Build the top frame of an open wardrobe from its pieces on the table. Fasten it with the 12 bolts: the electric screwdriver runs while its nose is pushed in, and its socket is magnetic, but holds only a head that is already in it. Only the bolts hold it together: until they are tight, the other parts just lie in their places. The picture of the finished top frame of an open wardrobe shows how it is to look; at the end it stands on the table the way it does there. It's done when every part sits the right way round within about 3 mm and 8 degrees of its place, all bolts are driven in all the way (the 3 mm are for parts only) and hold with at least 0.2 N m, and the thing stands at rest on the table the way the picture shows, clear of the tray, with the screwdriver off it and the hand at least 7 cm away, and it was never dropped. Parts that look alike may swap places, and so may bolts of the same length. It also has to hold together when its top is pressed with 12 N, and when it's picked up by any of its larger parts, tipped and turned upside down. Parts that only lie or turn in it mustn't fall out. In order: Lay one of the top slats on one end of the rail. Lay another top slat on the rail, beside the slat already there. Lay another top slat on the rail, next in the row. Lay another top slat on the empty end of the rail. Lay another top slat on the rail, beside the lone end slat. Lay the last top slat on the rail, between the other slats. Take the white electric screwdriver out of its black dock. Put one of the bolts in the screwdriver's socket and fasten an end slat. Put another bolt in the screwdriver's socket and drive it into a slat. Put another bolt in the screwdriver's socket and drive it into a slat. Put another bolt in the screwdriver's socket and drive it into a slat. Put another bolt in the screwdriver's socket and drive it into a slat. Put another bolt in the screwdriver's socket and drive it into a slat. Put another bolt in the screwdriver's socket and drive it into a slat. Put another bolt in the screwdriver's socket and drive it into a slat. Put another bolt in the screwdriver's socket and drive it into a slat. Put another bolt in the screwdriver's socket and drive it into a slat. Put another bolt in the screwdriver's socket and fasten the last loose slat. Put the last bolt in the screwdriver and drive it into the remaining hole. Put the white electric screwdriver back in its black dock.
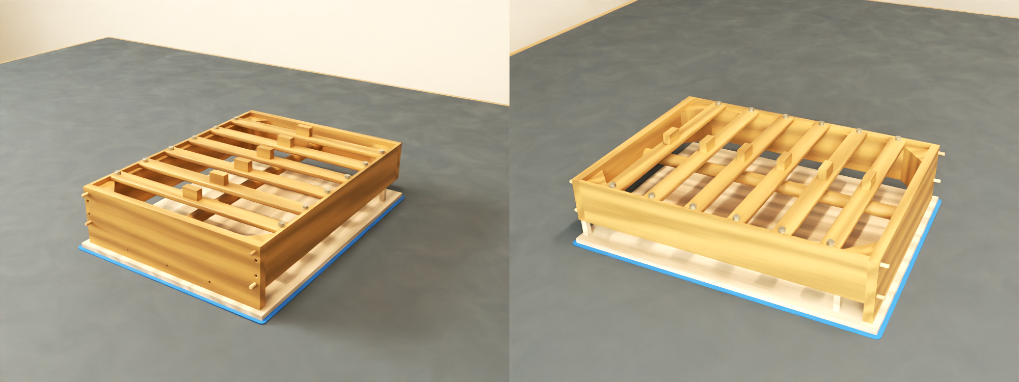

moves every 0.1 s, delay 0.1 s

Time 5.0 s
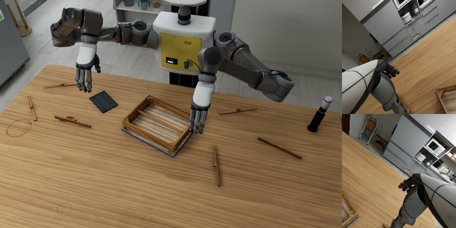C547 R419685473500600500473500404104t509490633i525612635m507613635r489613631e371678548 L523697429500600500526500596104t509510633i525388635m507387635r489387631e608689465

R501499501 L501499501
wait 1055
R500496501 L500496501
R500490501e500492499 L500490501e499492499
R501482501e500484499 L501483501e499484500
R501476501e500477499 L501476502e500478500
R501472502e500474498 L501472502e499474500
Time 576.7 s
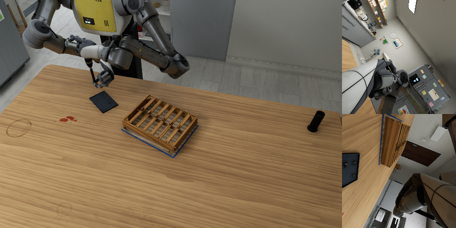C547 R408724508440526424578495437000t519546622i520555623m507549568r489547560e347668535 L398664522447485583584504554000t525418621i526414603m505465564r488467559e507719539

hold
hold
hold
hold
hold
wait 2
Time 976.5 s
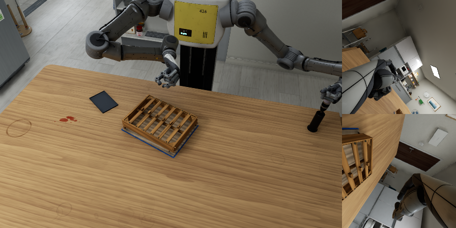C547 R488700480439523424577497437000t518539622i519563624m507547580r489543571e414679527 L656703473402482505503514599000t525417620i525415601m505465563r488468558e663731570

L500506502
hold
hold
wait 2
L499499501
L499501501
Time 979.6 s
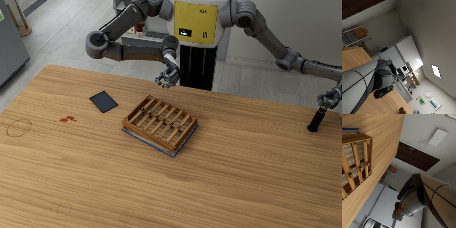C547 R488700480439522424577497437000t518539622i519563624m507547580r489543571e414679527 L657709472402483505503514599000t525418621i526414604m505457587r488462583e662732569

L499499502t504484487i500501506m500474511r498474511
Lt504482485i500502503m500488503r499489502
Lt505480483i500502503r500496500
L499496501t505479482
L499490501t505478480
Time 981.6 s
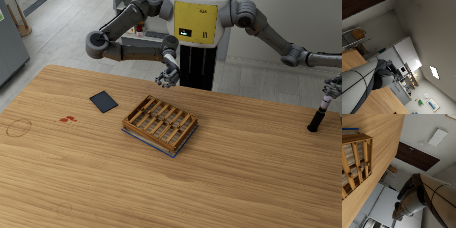C547 R488700480439522424577497437000t518539622i519563624m507547580r489543571e414679527 L656688473402482505503514599000t524420622i525410612m506409620r486416614e667726570

hold
hold
hold
hold
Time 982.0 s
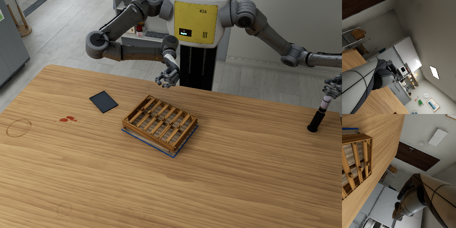C547 R488700480439522424577497437000t518539622i519563624m507547580r489543571e414679527 L656688473402482505503514599000t524420622i525410612m506409620r486416614e667726570

hold
hold
hold
hold
hold
hold
hold
hold
hold
hold
hold
hold
hold
hold
hold
hold
hold
hold
hold
hold
hold
hold
hold
hold
hold
Lt502490493
hold
hold
Lt503489492
hold
hold
Lt502490493
hold
hold
Lt503489492
done
